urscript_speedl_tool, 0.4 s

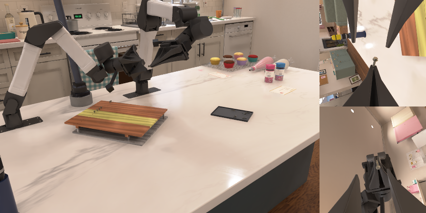R -71 222 957, 83 -26 -50, 41 89 22, 40. L -29 216 938, -62 47 -63, 45 87 20, 2. Camera 1209, -1 37 93, 100 3 0

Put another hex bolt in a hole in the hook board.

speedl(in_tool([0.000, -0.001, 0.001, 0.00, 0.00, 0.00]), a=5) # right
rq_move(120) # right
speedl(in_tool([0.004, -0.021, -0.001, 0.07, 0.01, -0.09]), a=5) # left
rq_move(255) # left
